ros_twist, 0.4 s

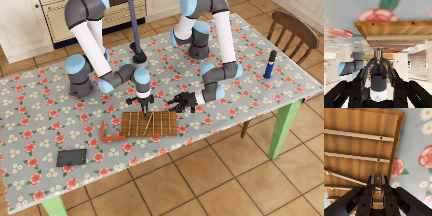R 451 -153 803, 0 0 -100, -95 31 0, 12. L 512 -17 853, -39 -84 -37, 90 -43 1, 48. Camera 1603 -565 2151, -62 28 -73, 42 91 -1

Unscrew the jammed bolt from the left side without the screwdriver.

right_twist: {linear: {x: 0.000, y: 0.000, z: 0.001}, angular: {x: 0.01, y: 0.00, z: -2.06}}
right_gripper: {position: 0.012}
left_twist: {linear: {x: 0.000, y: 0.000, z: 0.000}, angular: {x: 0.00, y: 0.00, z: 0.00}}
left_gripper: {position: 0.048}
